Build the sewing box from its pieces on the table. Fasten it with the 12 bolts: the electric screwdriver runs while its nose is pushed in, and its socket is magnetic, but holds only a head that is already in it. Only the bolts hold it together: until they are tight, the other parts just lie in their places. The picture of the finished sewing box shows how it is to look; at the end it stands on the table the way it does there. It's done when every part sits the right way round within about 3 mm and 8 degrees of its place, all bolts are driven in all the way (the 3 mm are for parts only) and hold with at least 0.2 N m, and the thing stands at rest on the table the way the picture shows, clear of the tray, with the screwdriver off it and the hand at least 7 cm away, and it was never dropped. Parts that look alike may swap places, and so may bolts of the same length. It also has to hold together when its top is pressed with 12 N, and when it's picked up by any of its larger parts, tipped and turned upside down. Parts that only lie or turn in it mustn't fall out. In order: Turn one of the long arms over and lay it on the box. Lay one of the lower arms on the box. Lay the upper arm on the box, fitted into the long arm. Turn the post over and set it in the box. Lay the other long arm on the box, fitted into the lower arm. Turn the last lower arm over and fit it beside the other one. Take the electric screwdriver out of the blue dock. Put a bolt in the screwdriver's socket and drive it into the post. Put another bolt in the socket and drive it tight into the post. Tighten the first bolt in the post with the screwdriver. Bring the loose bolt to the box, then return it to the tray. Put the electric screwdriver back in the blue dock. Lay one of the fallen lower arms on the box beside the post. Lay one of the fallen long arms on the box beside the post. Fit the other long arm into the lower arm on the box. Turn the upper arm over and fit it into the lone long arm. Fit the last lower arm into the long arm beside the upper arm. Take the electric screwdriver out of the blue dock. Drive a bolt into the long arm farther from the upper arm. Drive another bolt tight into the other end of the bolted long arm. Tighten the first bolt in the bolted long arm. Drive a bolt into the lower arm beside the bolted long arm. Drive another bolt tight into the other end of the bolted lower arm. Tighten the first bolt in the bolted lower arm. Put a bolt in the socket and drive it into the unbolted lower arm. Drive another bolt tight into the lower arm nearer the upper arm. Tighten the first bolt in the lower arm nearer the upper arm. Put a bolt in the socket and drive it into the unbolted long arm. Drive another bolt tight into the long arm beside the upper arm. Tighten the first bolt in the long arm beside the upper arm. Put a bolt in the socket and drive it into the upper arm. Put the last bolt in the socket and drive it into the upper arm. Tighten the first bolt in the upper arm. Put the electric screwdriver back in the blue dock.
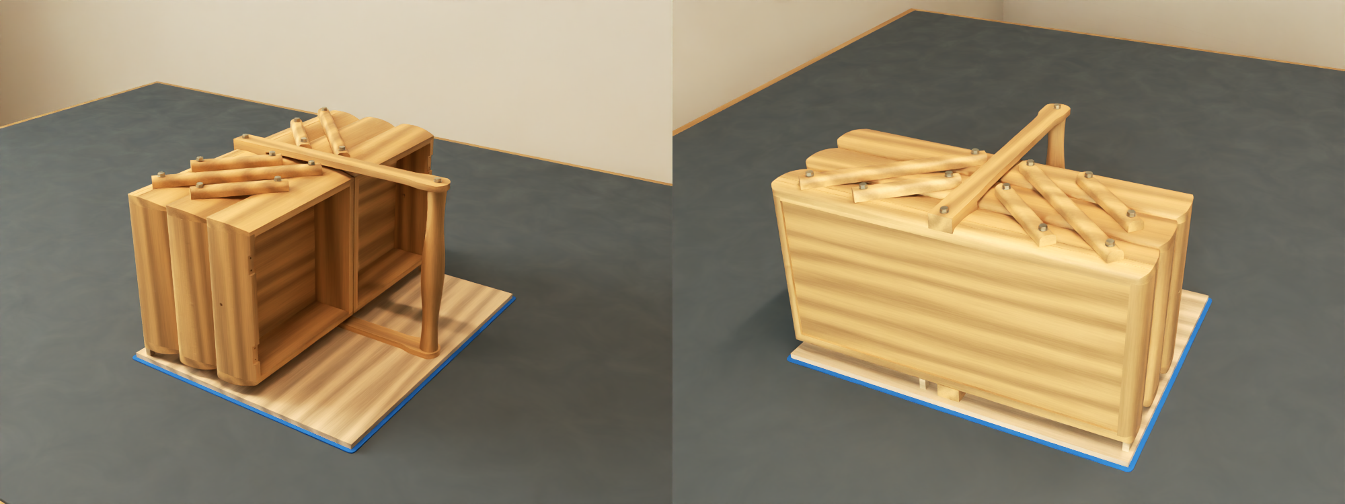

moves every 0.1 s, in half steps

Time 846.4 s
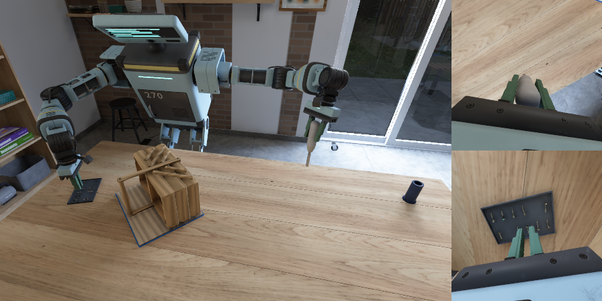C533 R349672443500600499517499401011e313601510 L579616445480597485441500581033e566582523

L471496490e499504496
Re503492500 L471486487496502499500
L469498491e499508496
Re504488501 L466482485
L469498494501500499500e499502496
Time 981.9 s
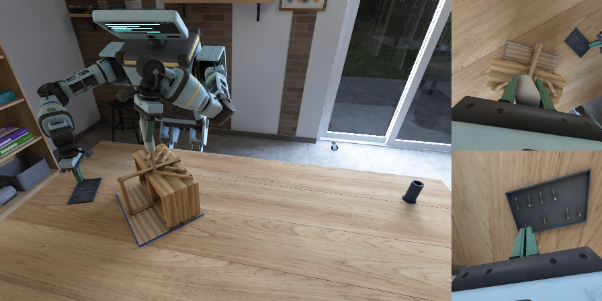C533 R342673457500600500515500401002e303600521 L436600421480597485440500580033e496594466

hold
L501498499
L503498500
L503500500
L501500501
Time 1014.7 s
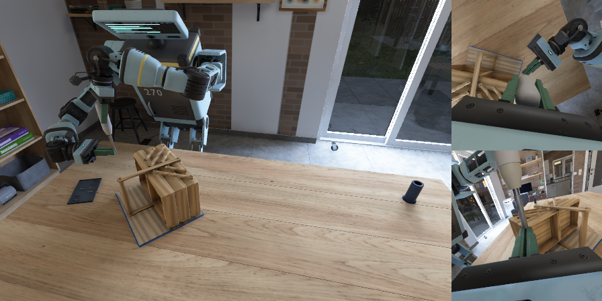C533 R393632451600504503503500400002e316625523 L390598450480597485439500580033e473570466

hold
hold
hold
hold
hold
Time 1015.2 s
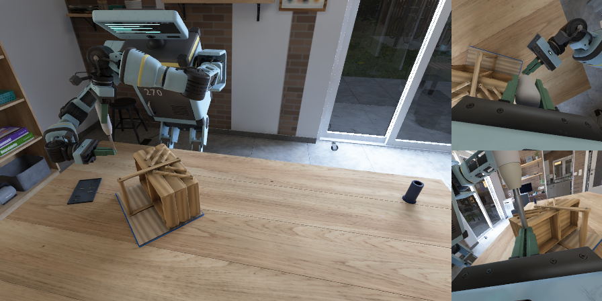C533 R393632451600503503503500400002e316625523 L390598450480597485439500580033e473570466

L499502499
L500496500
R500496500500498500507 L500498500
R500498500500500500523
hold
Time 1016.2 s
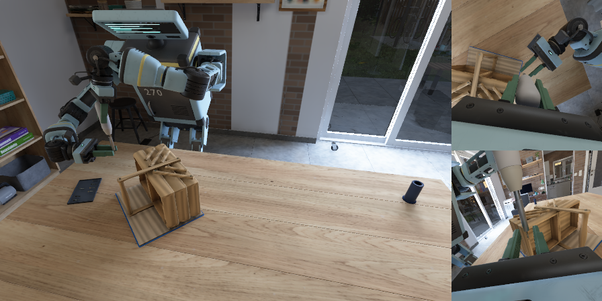C533 R393631451600503503503500400025e316625523 L390598450480597485440500580033e473570466

L500494500
L501488501
R496502501 L504474501
R489502500 L511464497
R477502500500500503500 L530466488
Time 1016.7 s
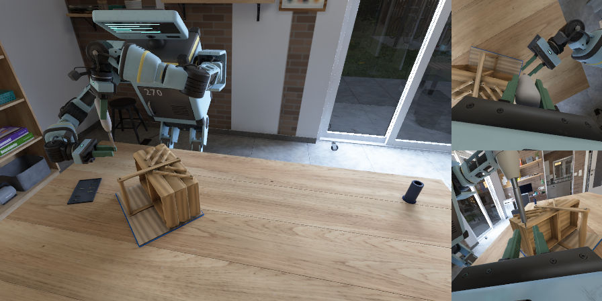C533 R391631451600503503503500400025e315624523 L392592449480597485440500580033e475567466

R469504499500498508500 L551478478
R463510499500498517500 L573490472
R463516499500500525500 L587500466e579508493
R463520499499500534500 L593502464
R462524501499498537497 L596500461
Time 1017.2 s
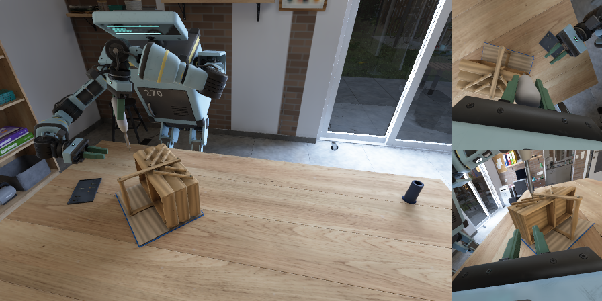C533 R382635451598522504504500400025e310619523 L411591442480597485440500580033e491569465

R460524499498498538500 L593496461
R463532499499498540500 L593502464500500500500
R463528499499498540497 L593502464e575508514
R463528499499498537500 L594502462
R462532498499500537500 L594500465
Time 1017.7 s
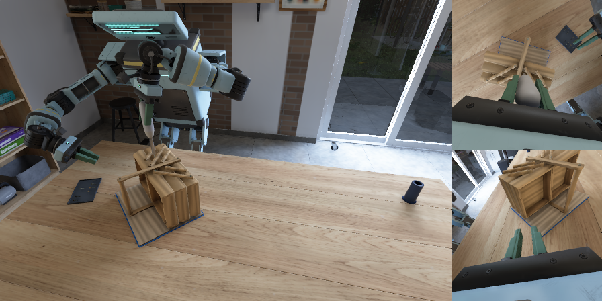C533 R372642450584554505506500400019e305609522 L437591432480597485440500580033e511572469

R463534496499500540497 L594502465
R466532497498498538500 L588502465e556504524
R468534498498498538497 L581504466
R470536498498498538500 L560508476
R472542499499498540500 L538516485
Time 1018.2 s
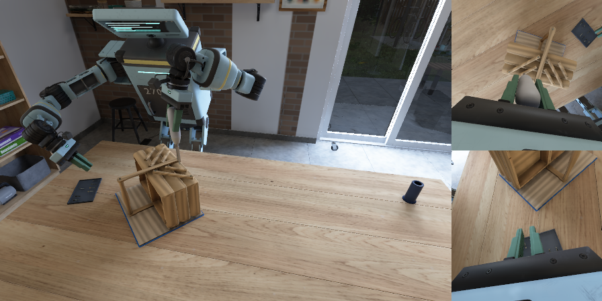C533 R363652449559581504507500400013e305602520 L459593424480597485440499580033e525574474

R472534497498498538500 L517508492
R470536498498500538500 L504506499
R472538499498500538500
R473536498498498538503
R476536498498498538500
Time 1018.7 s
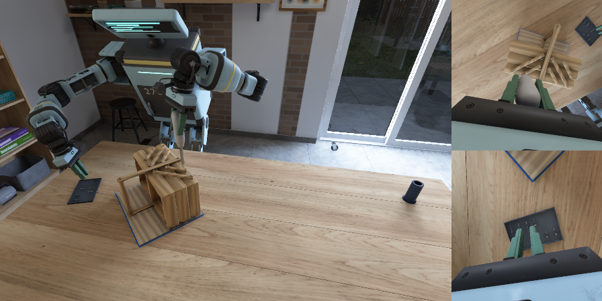C533 R354663448523597502509500400016e308598515 L461595423480597485440500580033e526575475

R477536500496498537497
R480534500497498531500
R486530500498500524500
R489522500501500516500 L500498500
R494516500500500508500
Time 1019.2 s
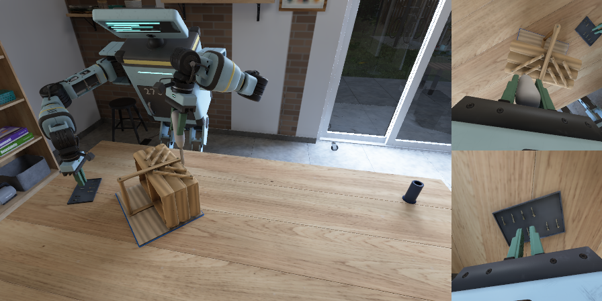C533 R350671448501600500509500400013e311599513 L461595423480597485440500580033e526575475

hold
R501502501500500500503
hold
hold
R500500500500500500497
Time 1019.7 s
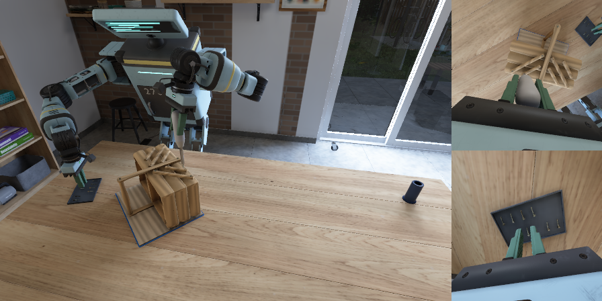C533 R350672448500600500509500400016e312599513 L462595423480597485440500580033e526575475

hold
hold
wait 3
R499500501500500500503
hold
R500500500500500500497
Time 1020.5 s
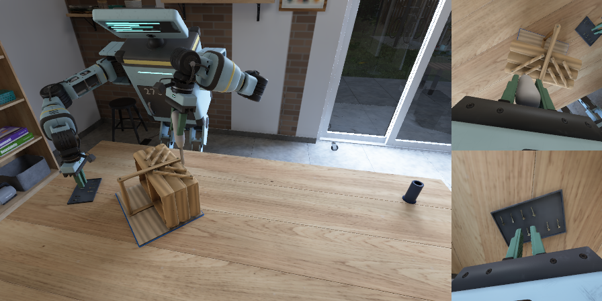C533 R350672448500600500509500400016e311599513 L461595423480597485440500580033e526575475

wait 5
R500500500500500500503
hold
hold
hold
R500500500500500500503
R499500501500500500503
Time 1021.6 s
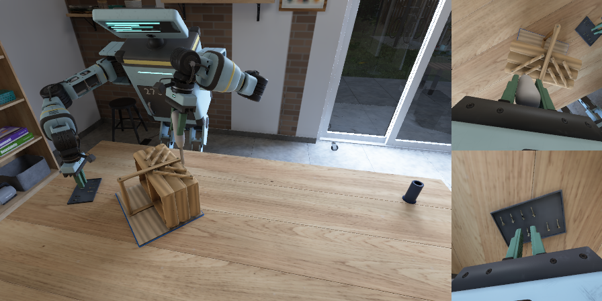C533 R350672448500600500509500400016e312599512 L462595423480597485440500580033e526575475

R499502501500500500497
R497506500
R497510500
R496510501
R494510500
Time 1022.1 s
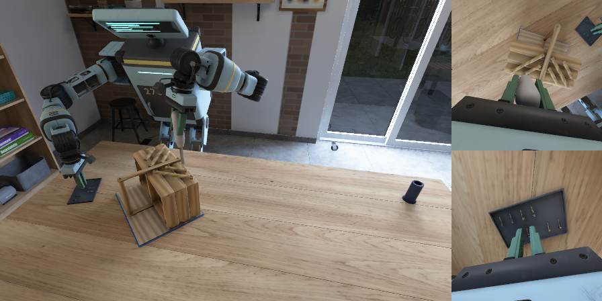C533 R349674448500600500509500400013e312600513 L462595423480597485440500580033e526575475

R494510500
R497510500500500500503
R497510500
R500510500500500500497
R500508500
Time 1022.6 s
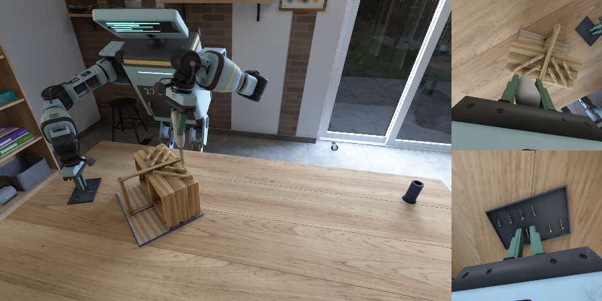C533 R348676448500600500509500400013e312601513 L461595423480597485440500580033e526575475

R500506500
R501506501
R501504501
R500504500
R500504500500500500503
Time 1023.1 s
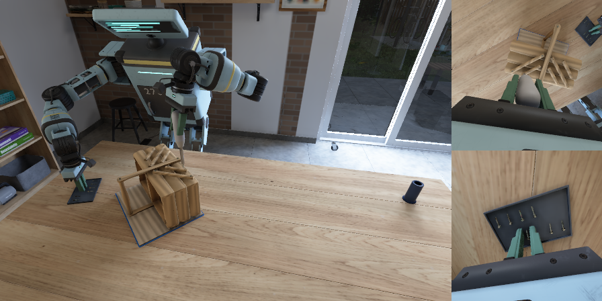C533 R348678448500600500509500400014e312602513 L462595423480597485440500580033e526575475

R500500500
R499500501500500500497
hold
R500500500
hold
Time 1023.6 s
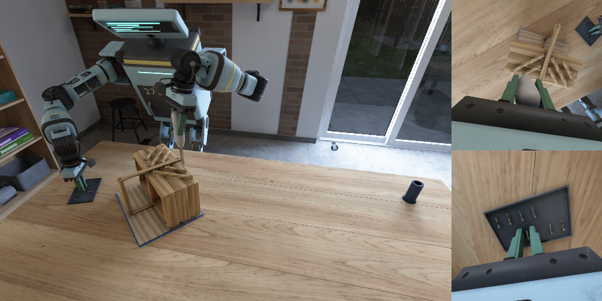C533 R348678448500600500509500400013e312602513 L461595423480597485440500580033e526575475

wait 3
R500500500500500500503
R500500500500500500497
R500500500500500500497
R500500500500500500497
R499500501500500500497
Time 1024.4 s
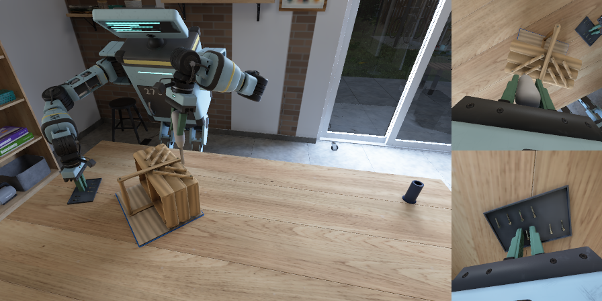C533 R348678448500600500509500400008e312602513 L462595423480597485440500580033e526575475

R500500500500500500497
R500500500500500500497
R500500500500500500497
hold
hold
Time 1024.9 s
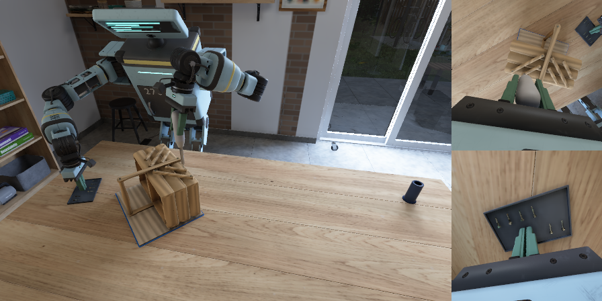C533 R348678448500600500509500400001e312602513 L462595423480597485440500580033e526575475

hold
R500498500500500500507
R500496500
R500492500
R501486501
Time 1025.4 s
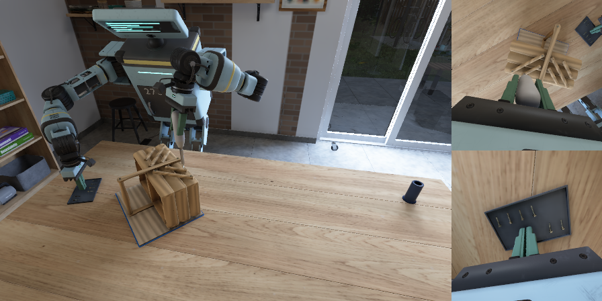C533 R348676448500600500509500400002e312601513 L461595423480597485440500580033e526575475

R501482501
R500484500
R499486499
hold
hold
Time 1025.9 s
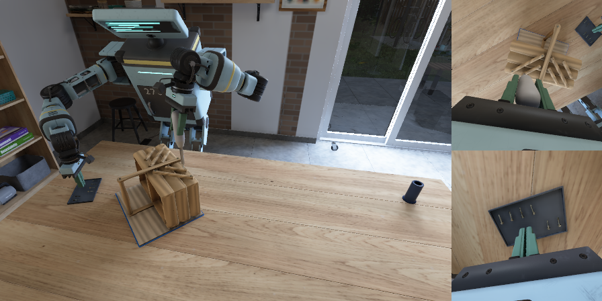C533 R348673448500600500509500400002e311600513 L462595423480597485440500580033e526575475

hold
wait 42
Le496510499
Le489524494
Le483534491
Le479538490
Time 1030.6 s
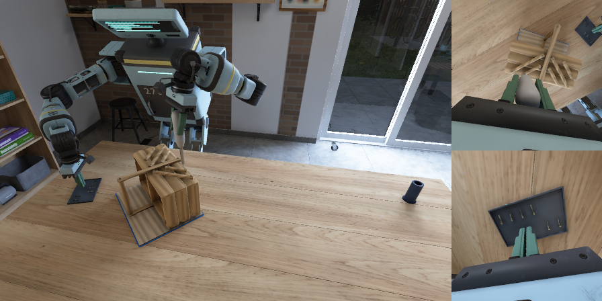C533 R349673448500600500509500400002e312600513 L462595423480597485440500580033e524580474

Le478536491
Le475536491
Le473534492
Le477528494
hold
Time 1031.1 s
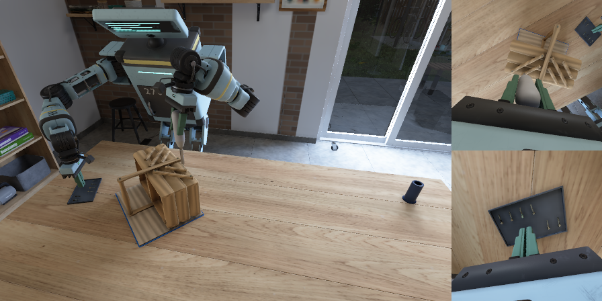C533 R348673448500600500509500400002e311600513 L461595423480597485440500580033e518589472

hold
hold
hold
hold
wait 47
L501500501
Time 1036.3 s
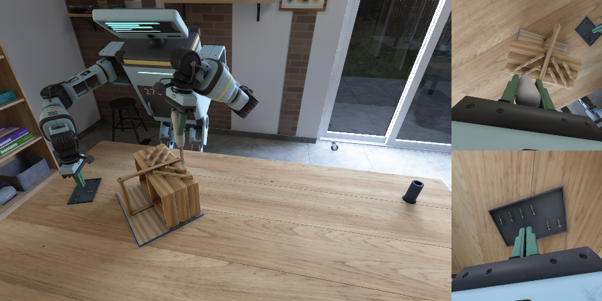C533 R348673448500600500509500400002e311600513 L462595423480597485440500580033e518589472

L506504506
L507508507
L504506504
L501502501
hold
hold
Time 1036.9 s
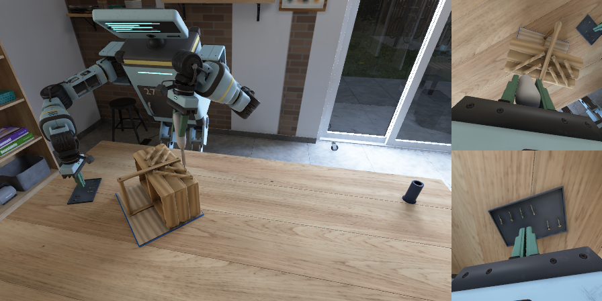C533 R348673448500600500509500400002e311600513 L462597424480597485440500580033e519591472

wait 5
L500500500
L500502500
L500502500
L499502499
L499502499
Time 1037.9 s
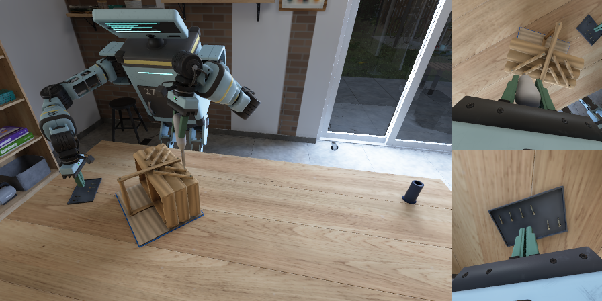C533 R348673448500600500509500400002e311600513 L462598424480597485440500580033e519591472

L500502500
L500502500
L500502500
L500502500
hold
